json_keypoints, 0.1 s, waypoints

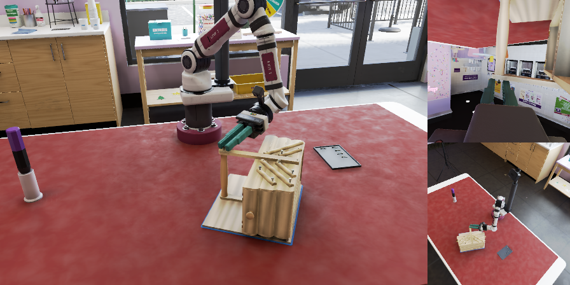R 421 14 165, 61 -76 -20, 78 63 1, 13. Camera 1202 -152 570, -88 15 -45, 18 98 -2
{"arm": {"points": [346.9, 105.1, 189.1, 407.8, 3.3, 164.5, 433.5, 23.9, 165.0]}}

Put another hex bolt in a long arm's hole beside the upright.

{"arm": {"points": [345.3, 107.5, 203.8, 406.3, 5.7, 179.5, 432.1, 26.3, 180.1]}}
